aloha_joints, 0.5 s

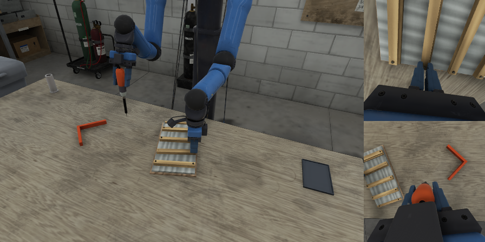R joints -11 17 116 -1 -111 -1, 557 -131 237, 36 4 -93, 18 -98 2, 39. L joints 0 27 66 0 -93 111, 596 214 42, 0 0 -100, -94 -35 0, 10. Torso joints 687. Base. Camera 1246 461 665, -74 -34 -58, -42 91 1
[-0.001, 0.468, 1.160, 0.002, -1.626, 1.930, 0.11, -0.185, 0.302, 2.019, -0.022, -1.937, -0.013, 0.41, 0.687, 0.000, 0.000, 0.000]

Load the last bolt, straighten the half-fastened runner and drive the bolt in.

[-0.001, 0.464, 1.168, 0.002, -1.630, 1.053, 0.11, -0.186, 0.302, 2.022, -0.022, -1.939, -0.012, 0.01, 0.687, 0.000, 0.000, 0.000]
